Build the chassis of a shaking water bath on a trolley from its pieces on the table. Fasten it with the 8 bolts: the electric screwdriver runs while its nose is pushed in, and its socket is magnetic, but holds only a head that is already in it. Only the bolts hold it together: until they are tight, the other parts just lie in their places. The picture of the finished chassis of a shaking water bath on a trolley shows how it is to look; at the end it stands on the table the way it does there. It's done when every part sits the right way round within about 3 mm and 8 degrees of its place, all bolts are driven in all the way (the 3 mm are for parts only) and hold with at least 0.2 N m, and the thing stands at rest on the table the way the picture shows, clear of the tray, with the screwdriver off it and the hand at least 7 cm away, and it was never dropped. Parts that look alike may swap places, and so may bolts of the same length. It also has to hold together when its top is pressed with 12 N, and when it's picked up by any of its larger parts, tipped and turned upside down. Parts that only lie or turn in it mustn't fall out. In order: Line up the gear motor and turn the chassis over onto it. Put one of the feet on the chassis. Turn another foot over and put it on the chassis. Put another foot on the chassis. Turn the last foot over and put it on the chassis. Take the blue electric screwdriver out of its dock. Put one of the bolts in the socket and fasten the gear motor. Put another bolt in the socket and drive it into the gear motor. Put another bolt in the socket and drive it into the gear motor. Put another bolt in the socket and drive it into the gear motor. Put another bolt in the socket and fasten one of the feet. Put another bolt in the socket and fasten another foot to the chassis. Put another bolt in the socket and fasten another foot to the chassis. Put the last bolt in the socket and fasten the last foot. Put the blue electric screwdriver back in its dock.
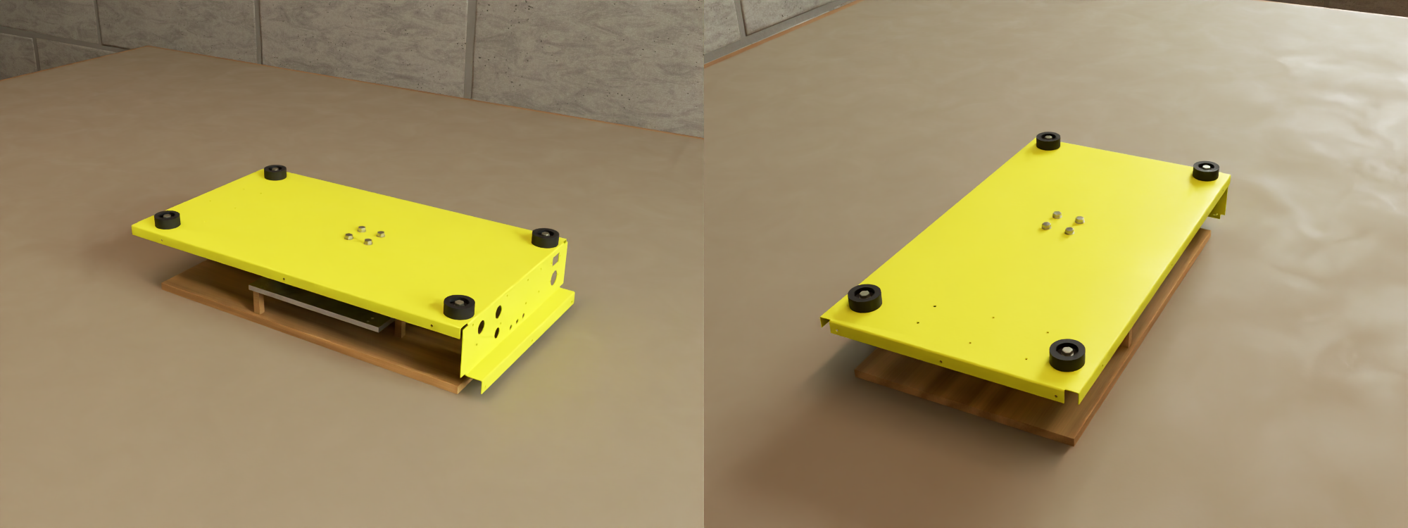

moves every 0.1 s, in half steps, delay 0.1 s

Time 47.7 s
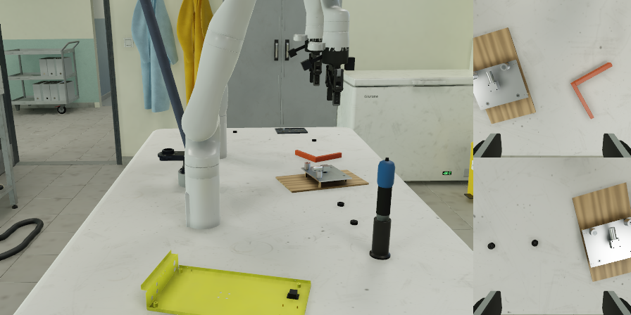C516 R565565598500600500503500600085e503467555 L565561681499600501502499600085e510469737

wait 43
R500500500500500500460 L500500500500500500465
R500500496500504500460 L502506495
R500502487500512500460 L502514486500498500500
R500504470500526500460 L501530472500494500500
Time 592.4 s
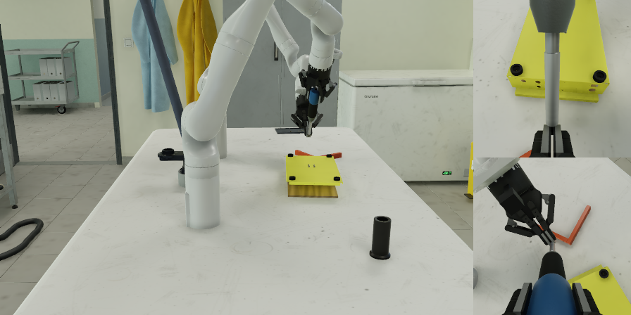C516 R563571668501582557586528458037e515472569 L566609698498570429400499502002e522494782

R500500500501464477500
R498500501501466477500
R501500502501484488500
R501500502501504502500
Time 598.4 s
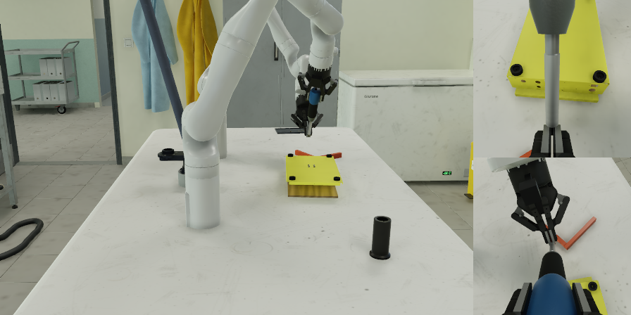C516 R563571668501582557595518474037e516473567 L566610698498570429400500502002e522493782

L500500500498500501500
hold
R501496497 L502500504
R502490495500496496500 L501494506
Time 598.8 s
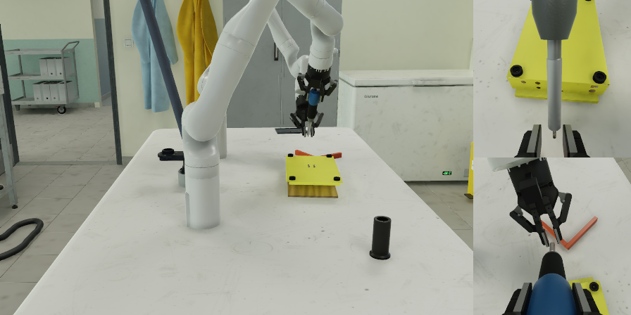C516 R562571668500582557595518474037e517473567 L565609698498569428400499502012e522494782

R499486494499492494500 L501488515
R497484495496490493500 L500482527502496504500
R490484494490490494500 L501482536503490510500
R478482498481490494500 L504488546506480520500
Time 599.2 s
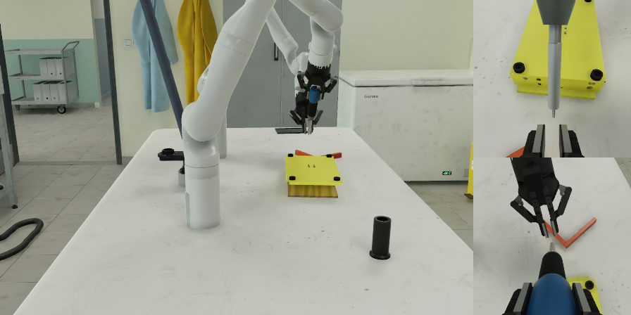C516 R561569667500585553597513480037e515472568 L566606703498570429400496498013e517490781

R469482505473492496500 L506498555508470528500
R464484512468496499500 L509504561510464533500
R461488516466500500500 L510508562511458537500
R461488516466500500500 L508510563511456539500
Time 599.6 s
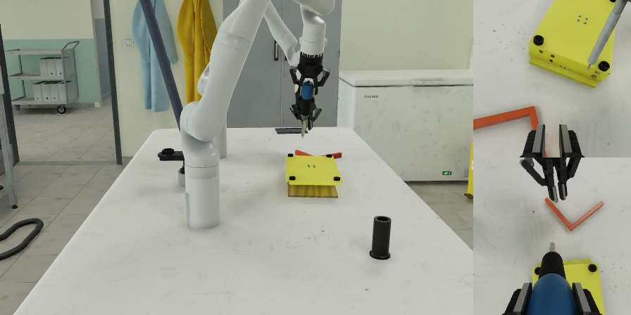C516 R554566669499595532598507481037e512472579 L567607716500575434408474471013e516486776

R460486514466500500500 L508510563513454538500
R462488513466500500500 L507510562512454536500
R466492513468500499500 L506512560512452536500
R474496511475500500500 L505510561513452534500
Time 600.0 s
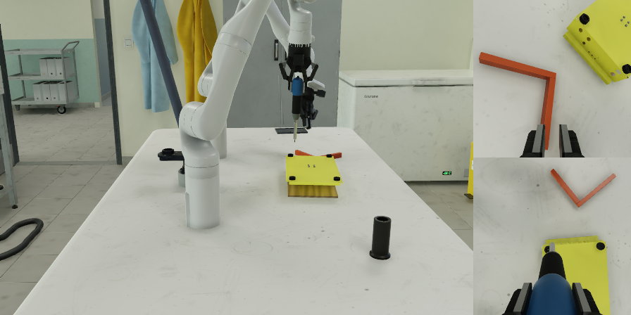C516 R546563671499600508598502480037e512477595 L569609731500580440434455439013e518484771

R482502509484500499500 L506510560513452534500
R491504505493500499500 L506512560512452532500
L506514560512450532500
R500500500 L509512561513450529500
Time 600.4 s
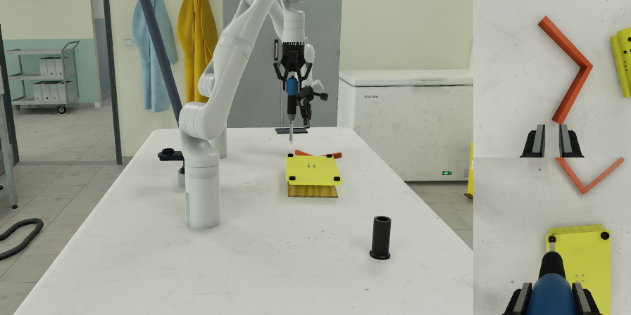C516 R544565672500600500598500480037e512480600 L570612744501585448474450417013e521483766

L509510561513450529500
R500498500498500501500 L509510561512448528500
L509508561512446528500
L508508563513446525500
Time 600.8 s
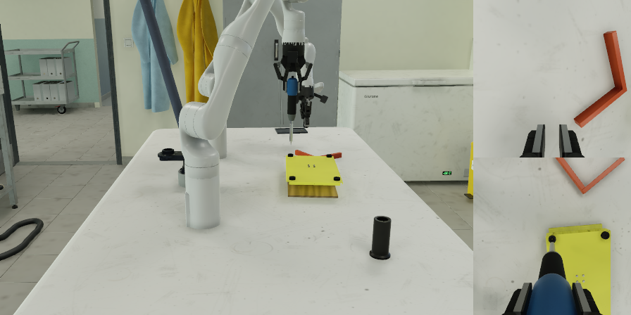C516 R544565672499600499598501480037e512480601 L571614758501590456519457412013e525484763

L509508565513446525500e527508479
L508512568512446523500
L509512565513446520503
L507512566513444520503
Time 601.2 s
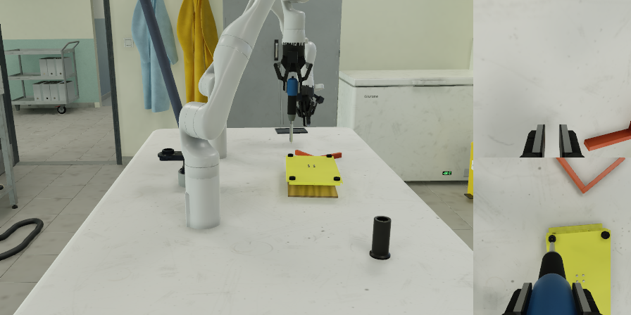C516 R544565673499600499598501480037e512480601 L572616773502594465560471425013e530486761

L509510561513444520503
L508508563512444519494
L510508562513444516500
L508510563513444516500
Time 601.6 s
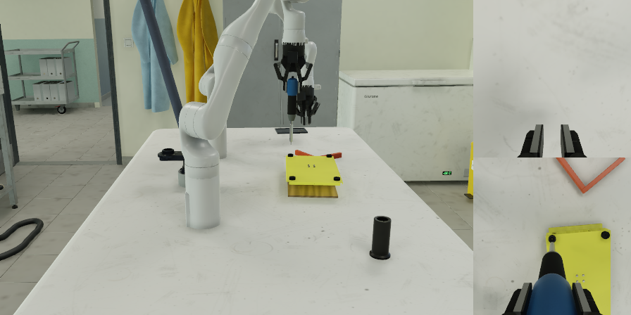C516 R544565673499600499598501480037e512480601 L573618786501597474589487456016e536490760

L506510560512444514505
L505510561512442514500
L507508562513442511500
L509510561512442510500
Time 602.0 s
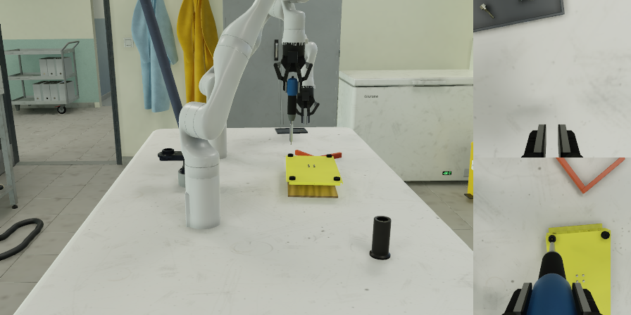C516 R544565673499600499598501480037e512480601 L574619798501599483600499497011e542494759

L507510562512442510500
L507510562513442507500
L507510562513442507500
L505514565512440505500
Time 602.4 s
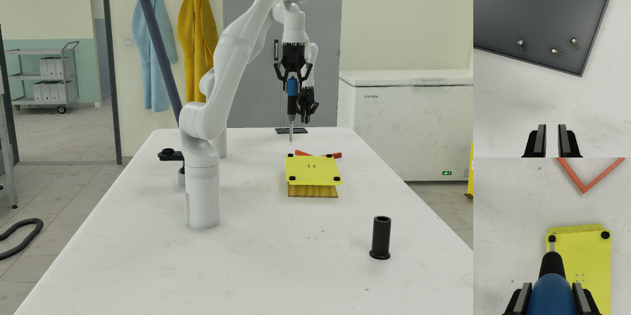C516 R544565673499600499598501480037e512480601 L576621811500600492591503541011e547500760

L507516562511442503500
L505518556511448503500
L506520546510456502500
L504524534507470501500
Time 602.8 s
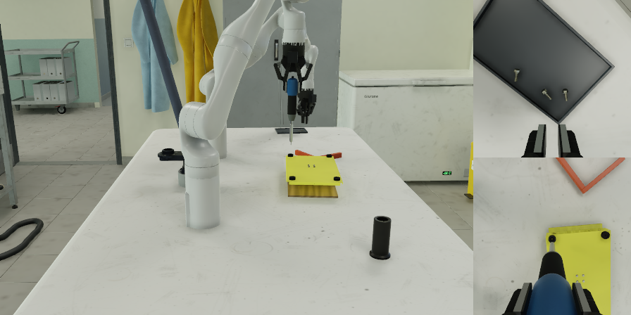C516 R544565672499600499598501480037e512480601 L578625822499600500568501573011e553508762

L502526521504482500500
L499522512
L500516504502498499500
L501512497
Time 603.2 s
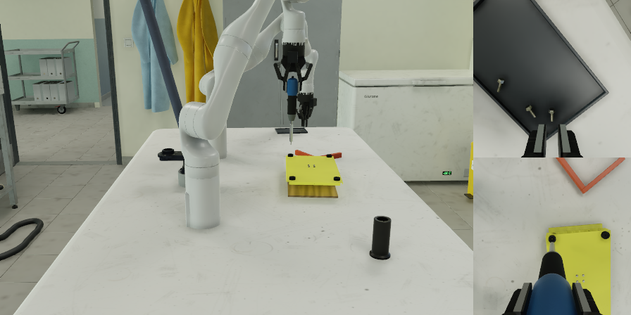C516 R544565673499600499598501480037e512480601 L578630825499600502562499579011e554511763

L499508498
L500502500
hold
hold
hold
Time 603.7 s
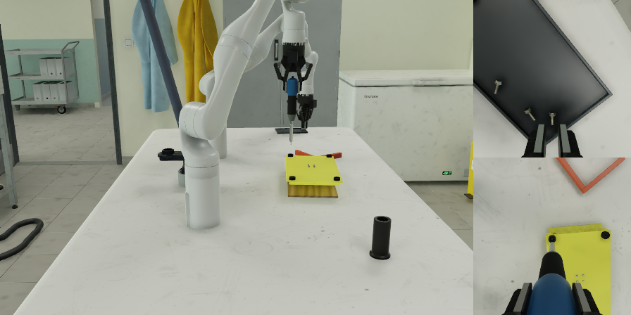C516 R544565673499600499598501480037e512480601 L578631825500600502562499579011e555512763

hold
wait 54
R498506501
R498520501
R498532501
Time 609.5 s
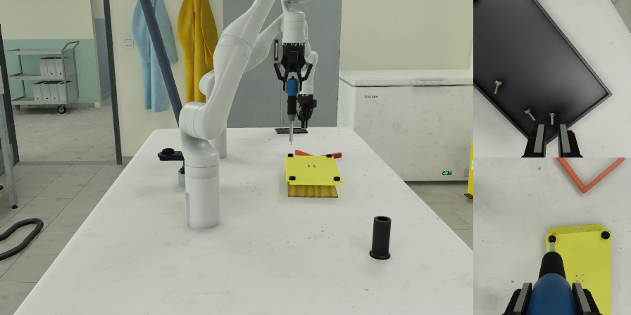C516 R544566673499600499598501480037e513481601 L578631825499600502562499579011e555511763

R499532498
R501526497
R500516500
R500508500
